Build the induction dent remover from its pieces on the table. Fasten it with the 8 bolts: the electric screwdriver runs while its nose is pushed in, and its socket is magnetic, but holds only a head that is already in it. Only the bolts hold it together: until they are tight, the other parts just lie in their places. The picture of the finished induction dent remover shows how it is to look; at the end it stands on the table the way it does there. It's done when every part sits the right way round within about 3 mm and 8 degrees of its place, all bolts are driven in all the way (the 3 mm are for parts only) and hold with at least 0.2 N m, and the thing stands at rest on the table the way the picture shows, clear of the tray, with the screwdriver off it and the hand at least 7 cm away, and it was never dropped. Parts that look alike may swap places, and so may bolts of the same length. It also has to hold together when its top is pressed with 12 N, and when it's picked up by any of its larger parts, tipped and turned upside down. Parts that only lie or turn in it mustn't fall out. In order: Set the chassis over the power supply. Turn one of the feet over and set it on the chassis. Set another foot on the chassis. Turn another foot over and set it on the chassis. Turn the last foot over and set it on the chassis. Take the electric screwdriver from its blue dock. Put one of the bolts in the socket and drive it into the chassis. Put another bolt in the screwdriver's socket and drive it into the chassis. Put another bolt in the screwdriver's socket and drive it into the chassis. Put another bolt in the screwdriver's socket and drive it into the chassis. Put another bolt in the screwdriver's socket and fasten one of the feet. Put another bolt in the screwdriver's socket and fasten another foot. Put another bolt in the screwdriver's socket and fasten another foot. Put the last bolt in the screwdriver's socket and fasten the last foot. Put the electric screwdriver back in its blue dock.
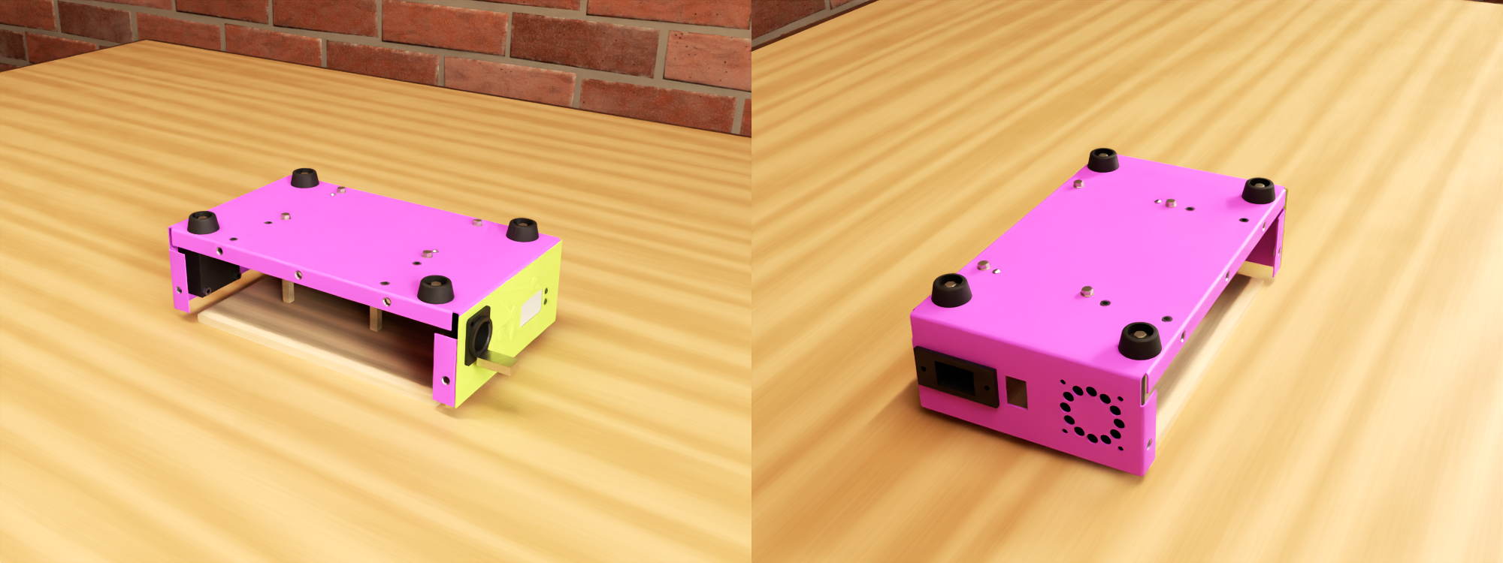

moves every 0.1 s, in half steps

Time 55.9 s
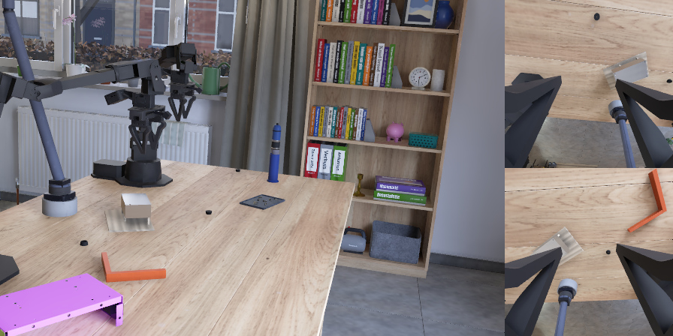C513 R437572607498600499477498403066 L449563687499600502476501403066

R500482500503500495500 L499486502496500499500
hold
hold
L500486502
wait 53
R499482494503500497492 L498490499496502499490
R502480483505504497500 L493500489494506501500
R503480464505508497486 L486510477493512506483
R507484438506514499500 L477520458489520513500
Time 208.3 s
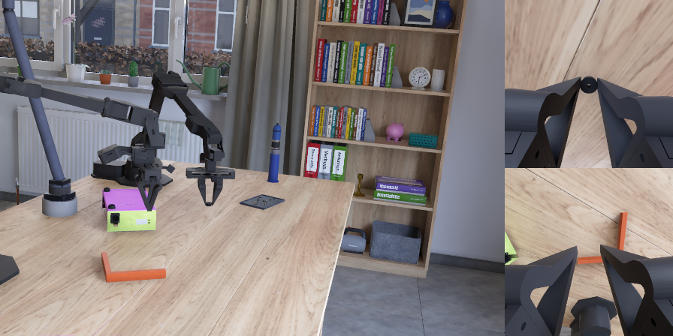C513 R445600568498600500527500404028 L475627678503600501401503486019

R514488414502526493500
R507486438502518493500
R504486458500512494500
R502484477
hold
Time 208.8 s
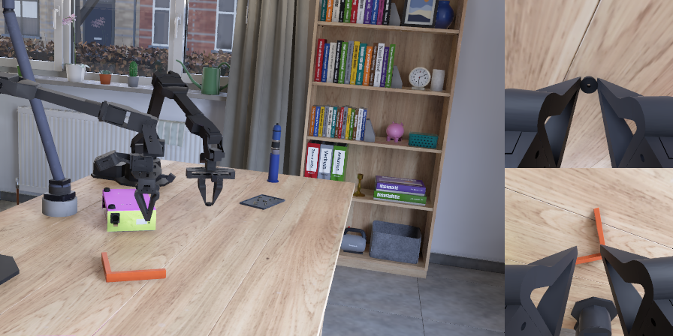C513 R446601555498600500515500401028 L475627678503600501401503486019

hold
R501480496
hold
hold
R503480495502502493500
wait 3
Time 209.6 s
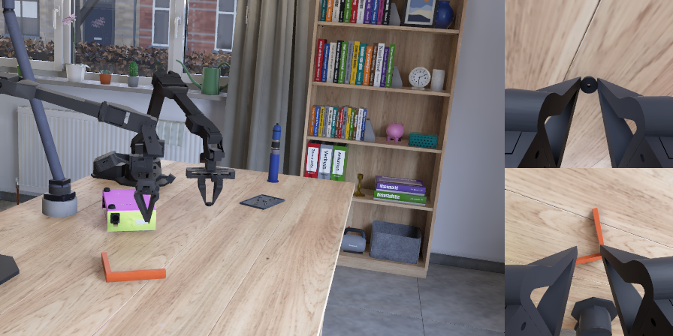C513 R446601555498600500514500401028 L475627678503600500401503486019

hold
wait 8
R502486508503500495505 L501466487489500497500
R502498524508500498500 L495472487488500503500
R499506546517502502500 L479474483482500511500
R493512570528504505500 L463478474479502522500
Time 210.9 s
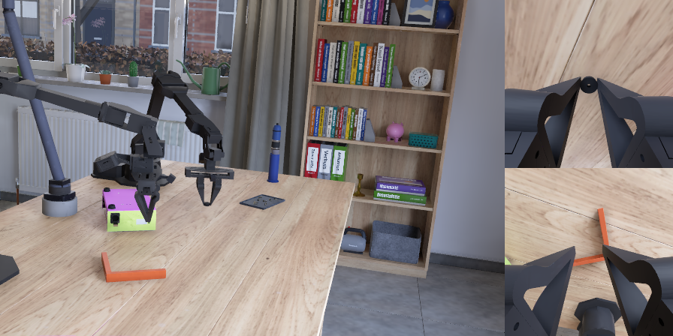C513 R446602558498600505513505401033 L472627677499600497401498487019

R487514596540508511500 L444472458468502531500
R483510622553514516500 L427464440458502539500
R482502643565518519500 L417450424448502546500
R481492657571522521500 L414434412438498548500
R484480661576526524500 L422416404432494548500
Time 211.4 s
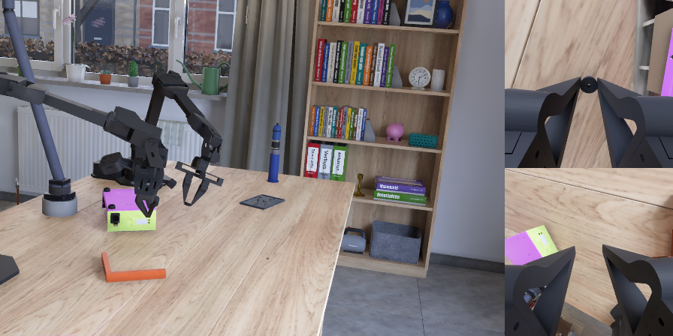C513 R443604582488590542500542409033 L457624665469591471406466495019

R490468659577530526500 L436402401427490547500
R498456651578534530500 L453390401424486544500
R508444640576538533500 L470378404423482540500
R519436625576540533500 L490368410424474535500
R528430613575542535500 L510360415423470531500
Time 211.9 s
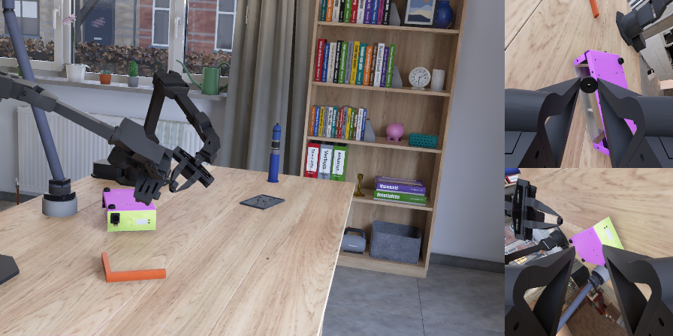C513 R443596609488555583469577445033 L448608646452555432420441509019

R539428599573544535500 L529358425424464527500
R549426582571546536500 L547360439428460524500
R558430568567546537500 L559370454435460520500
R563436554561544536500 L560384469444462516500
R563444544554540534500 L555402482455468511500
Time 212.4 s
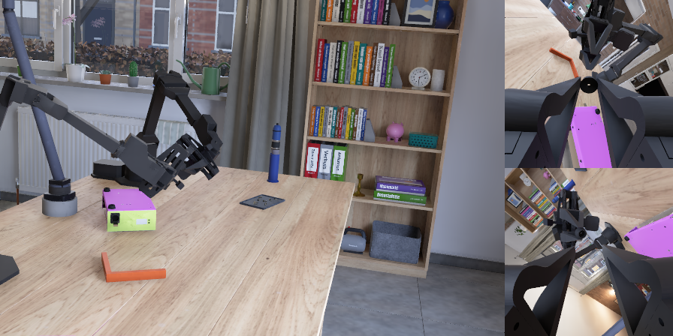C513 R453585624507513599440580494033 L456589635466515407426435517019

R559450539546536528500 L545422491467474508500
R548458535536526520500 L533440498478482503500
R535466533523516511500 L521452501486488501500
R524472529
R516472523
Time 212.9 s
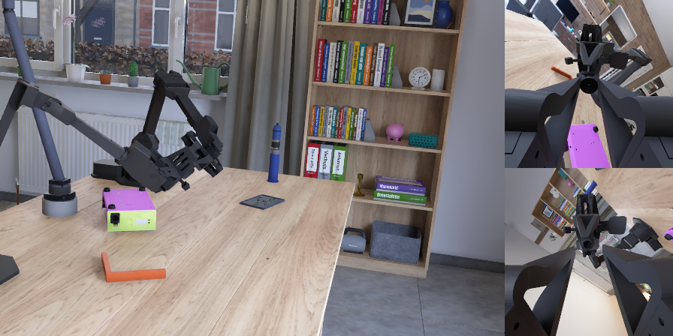C513 R461582629521498598431571517033 L460584634475505403427434516019

R511476518
hold
hold
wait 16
R502476508
R503476512
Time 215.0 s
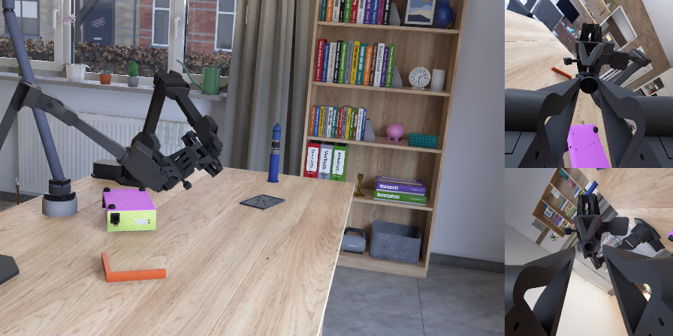C513 R461581631521497598431571517033 L461584634475505403427433516019

R505474519
R506474525
R505474528
R504476526
R504476524
